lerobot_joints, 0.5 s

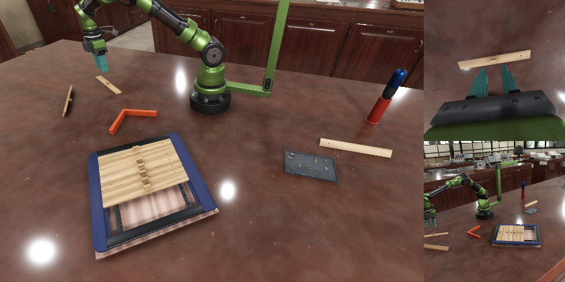R joints 58 49 -51 83 17 79 -109, 2 -492 85, 0 1 -100, 48 88 1, 32. Camera 785 231 508, -72 -20 -66, -29 96 2
{"j1.pos": 58.4, "j2.pos": 49.3, "j3.pos": -51.0, "j4.pos": 82.9, "j5.pos": 17.1, "j6.pos": 79.4, "j7.pos": -109.3, "grip.pos": 34}

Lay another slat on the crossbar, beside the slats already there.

{"j1.pos": 57.9, "j2.pos": 51.6, "j3.pos": -52.8, "j4.pos": 83.1, "j5.pos": 20.3, "j6.pos": 78.8, "j7.pos": -110.9, "grip.pos": 34}
